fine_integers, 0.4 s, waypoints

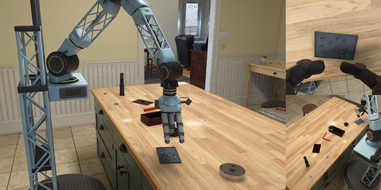R 472 -502 880, 0 1 -100, -22 -98 -1, 29, tips 0 -29 158, 30 124 157, 0 23 160, -30 125 157. Camera -14 -1526 1362, 32 91 -26, 94 -33 0
47244,-50201,87974,-31155,3468,46,2854,0,-2867,15752,3034,12391,15728,0,2317,16004,-3034,12477,15655

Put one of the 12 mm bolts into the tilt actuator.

47018,-50706,87896,-31183,3948,129,118,0,-1745,15344,3034,11389,16527,0,648,15224,-3034,11372,16501
